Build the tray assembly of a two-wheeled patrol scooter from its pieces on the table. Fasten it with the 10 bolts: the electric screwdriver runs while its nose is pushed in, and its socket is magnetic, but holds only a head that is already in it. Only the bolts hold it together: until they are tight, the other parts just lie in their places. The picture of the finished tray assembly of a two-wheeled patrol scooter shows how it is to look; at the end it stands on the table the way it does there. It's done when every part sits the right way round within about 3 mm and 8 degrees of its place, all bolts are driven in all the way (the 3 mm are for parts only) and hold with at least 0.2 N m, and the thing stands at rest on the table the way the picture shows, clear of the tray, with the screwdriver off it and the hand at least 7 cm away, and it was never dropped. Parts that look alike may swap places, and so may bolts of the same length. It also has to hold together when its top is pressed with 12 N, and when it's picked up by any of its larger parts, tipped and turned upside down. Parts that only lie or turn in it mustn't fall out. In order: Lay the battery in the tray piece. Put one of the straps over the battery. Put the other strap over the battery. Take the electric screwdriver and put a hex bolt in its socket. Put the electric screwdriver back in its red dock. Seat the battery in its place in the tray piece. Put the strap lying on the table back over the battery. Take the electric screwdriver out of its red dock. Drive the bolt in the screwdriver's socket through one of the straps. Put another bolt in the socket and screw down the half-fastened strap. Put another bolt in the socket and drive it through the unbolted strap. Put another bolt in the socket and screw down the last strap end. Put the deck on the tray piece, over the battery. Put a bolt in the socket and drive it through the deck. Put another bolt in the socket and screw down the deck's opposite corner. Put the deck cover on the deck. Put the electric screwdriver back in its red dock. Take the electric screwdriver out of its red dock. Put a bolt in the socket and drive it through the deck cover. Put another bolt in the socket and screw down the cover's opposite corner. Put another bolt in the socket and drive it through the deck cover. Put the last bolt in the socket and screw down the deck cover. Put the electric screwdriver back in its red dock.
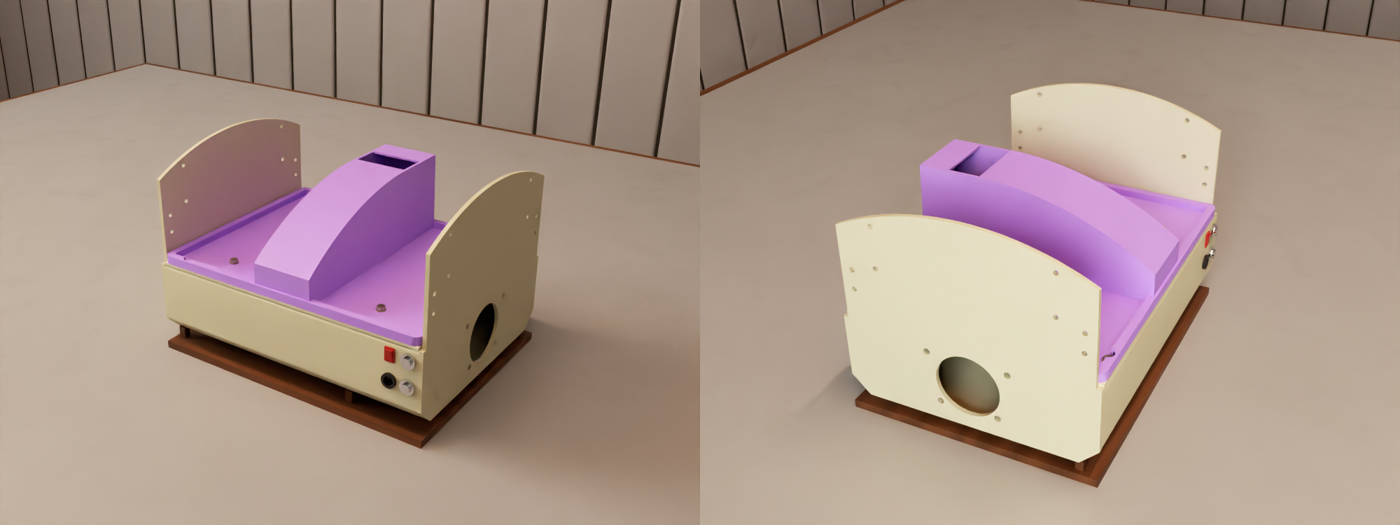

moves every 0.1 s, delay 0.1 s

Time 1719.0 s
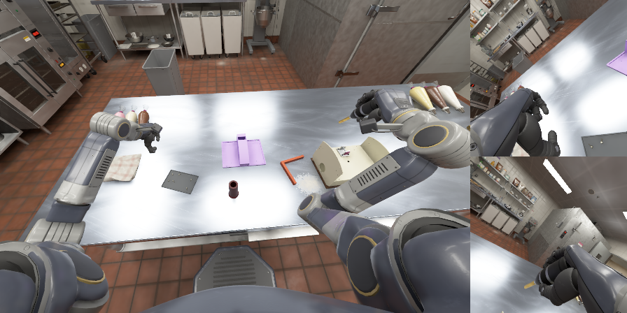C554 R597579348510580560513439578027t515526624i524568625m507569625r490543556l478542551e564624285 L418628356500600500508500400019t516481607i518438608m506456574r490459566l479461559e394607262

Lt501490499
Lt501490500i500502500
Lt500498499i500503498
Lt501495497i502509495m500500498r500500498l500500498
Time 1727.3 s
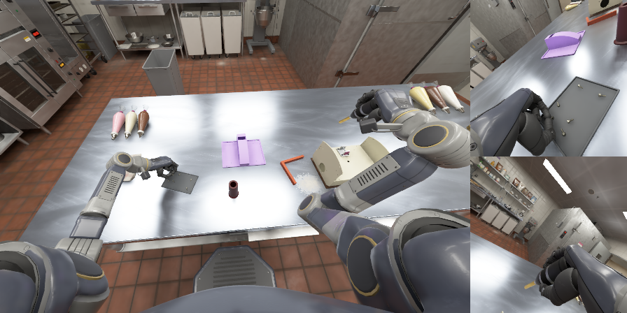C554 R597579348510580560513439578027t514526624i524568625m507569625r490543556l478542551e564624285 L423672345518598493439505421000t518461605i519448607m506456566r490460559l479460553e402619254

Lt500498500l500499499
Lr499499499
hold
hold
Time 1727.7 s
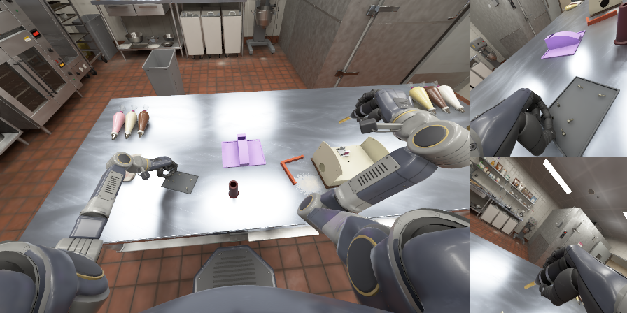C554 R597579348510580560513439578027t514526624i524568625m507569625r490543556l478542551e564624285 L423672345518598493439505421000t518461605i519449606m506455565r490458558l478459552e402619254

hold
hold
Lt500498499
L500500498
L500496498
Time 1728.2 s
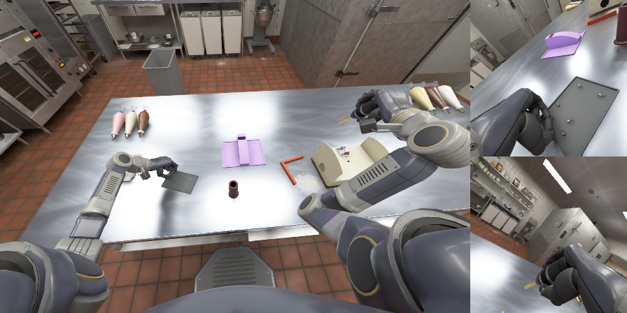C554 R597579348510580560513439578027t514526624i524568625m507569625r490543556l478542551e564624285 L423672345518598493439505421000t518461605i519449606m506455565r490458557l478459552e402619254

L500492498
L500489498
L501490499
Rt504531488 L500502499
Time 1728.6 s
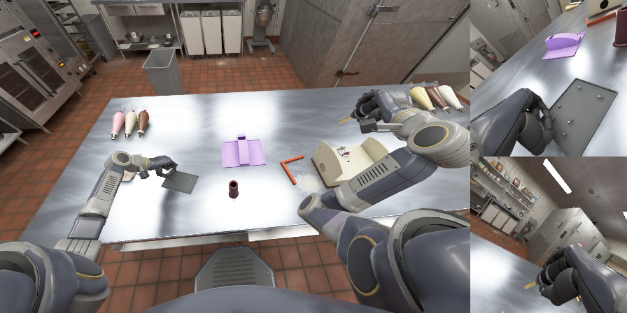C554 R597579348510580560513440579027t514526624i524568625m507569625r490543556l478542551e564624285 L424669345518598493439505421000t518461605i519449606m506455565r490458557l478459552e402618253

hold
hold
hold
hold
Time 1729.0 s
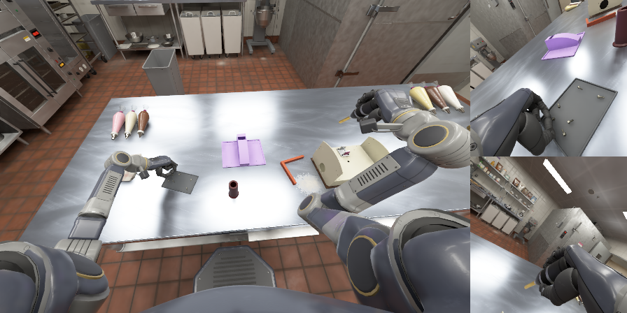C554 R597579348510580560513439578027t514526624i524568625m507569625r490543556l478542551e564624285 L423670345518598493439505421000t518461605i519449606m506455565r490458557l478459552e402619253

hold
L500499499
L500498499
L500494500
L500492500
L500494499
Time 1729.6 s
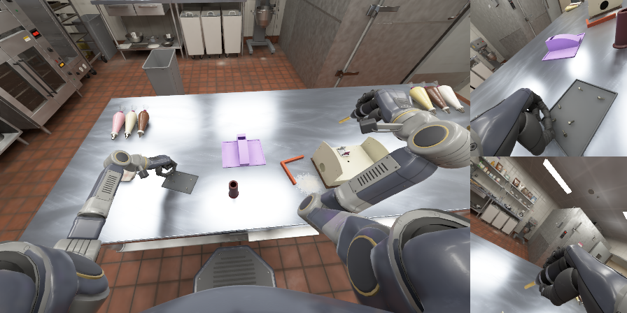C554 R597579348510580560513439578027t514526624i524568625m507569625r490543556l478542551e564624285 L424668345518598493439505421000t518461605i519449606m506455565r490458557l478459552e402618253

hold
hold
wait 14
L502499500500505500500
L504498502500513501500
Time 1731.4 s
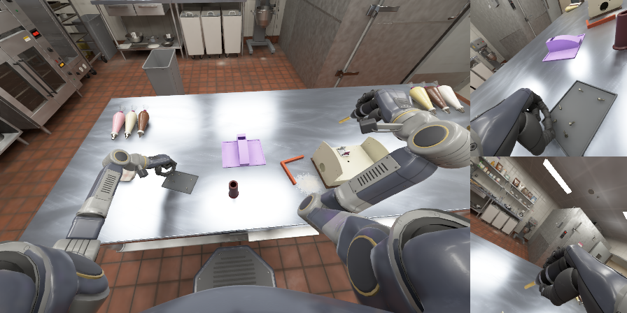C554 R597579348510580560513439578027t514526624i524568625m507569625r490543556l478542551e564624285 L423668345517598492438505422000t518461605i519449606m506455565r490458557l478459552e401618254

L506497503500522501500t500499500i500501500m500501501r500500501l500500501
L509496503499529500500t500501501i500497501m500501505r500501504l501501504
L511495504499532501500t500502501i499494501m500501504l500501503
L512495505500533501500t500501501i499496501m500500507r500501506l500501506
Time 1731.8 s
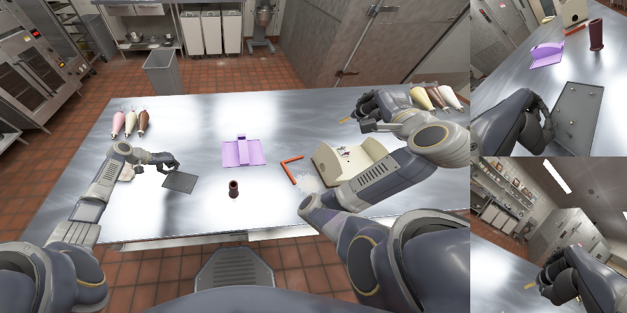C554 R597579348510580560513439578027t514526624i524568625m507569625r490543556l478542551e564624285 L426666346512598486414504450000t518461605i519447607m506456568r490459560l479460555e400610269

L512495504500533500500t500507502i499491501r500501505l500501504
L512494503500532501500i499493500m500501503l501501503e517474544
L510494502500528501500t500505500m500500502
L507496501500522501500
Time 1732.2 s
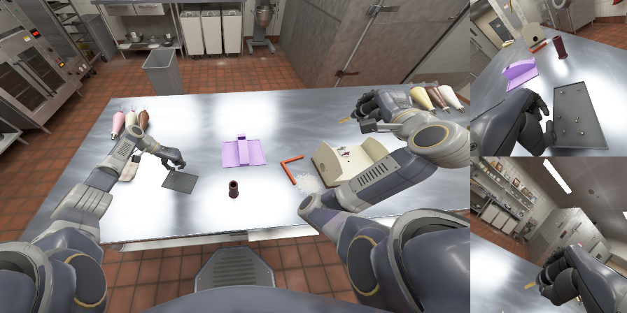C554 R597579347510580560513440579027t514526624i524568625m507569625r490543556l478542551e564624285 L431664348503598482400502497005t518468607i518438608m507457573r490460566l479461559e407599288

L504498500500513500500
hold
L500499499
hold
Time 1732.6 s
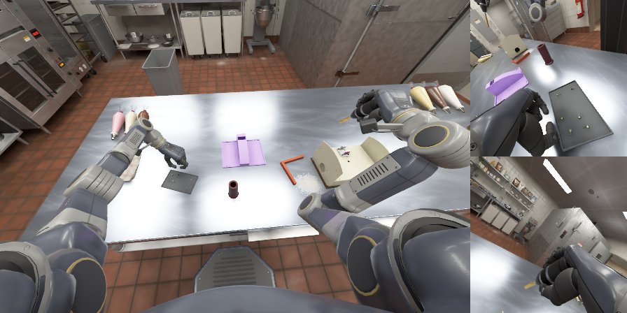C554 R597579347510580560513440579027t514526624i524568625m507569625r490543556l478542551e564624285 L432664349500598482401502514007t518468606i518437608m507457574r490460566l479461559e410597292

hold
hold
Rt505531488
L500499498
hold
